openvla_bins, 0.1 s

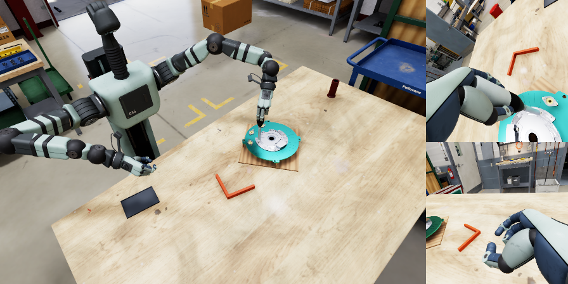R -223 83 998, 70 -2 72, 61 55 -58, 8, tips 15 25 90, 15 54 91, 6 36 62, -9 34 55. L 210 -116 1155, 3 71 70, 25 -69 68, 27, tips 13 -19 104, 20 -59 105, 5 -59 105, -9 -36 47. Base. Camera 983, -7 -69 -72

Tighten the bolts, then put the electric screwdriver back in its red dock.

128 128 128 128 128 128 25 128 128 128 128 128 128 128 128 128 128 128 128 128 130 129 128 128 128 38 128 128 128 128 128 128 128 128 128 128 128 128 128 128 128
